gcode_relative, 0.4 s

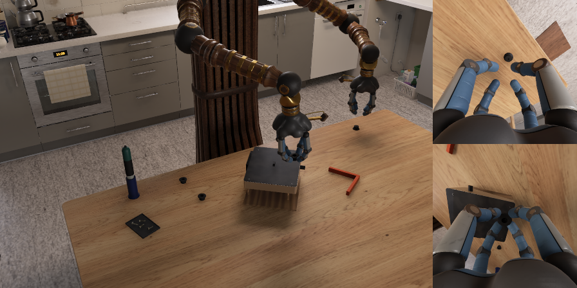R 850 -199 998, 1 13 -99, 30 -95 -12, 28, tips 0 -25 178, 24 0 179, 0 22 179, -23 0 180. L 503 428 873, 0 -3 -100, -100 0 0, 43, tips 0 31 179, 32 0 179, 0 -31 179, -32 0 179. Base. Camera 1919 -975 1832, -78 35 -51, 43 90 -4

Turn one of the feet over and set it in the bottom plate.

T1 G91 G1 X10.5 Y-7.7 Z-34.9 A-6.2 B0.6 C-1.6 S13.3
T2 G91 G1 X-1.9 Y2.8 Z-25.5 A1.0 B0.2 C0.0 S43.9
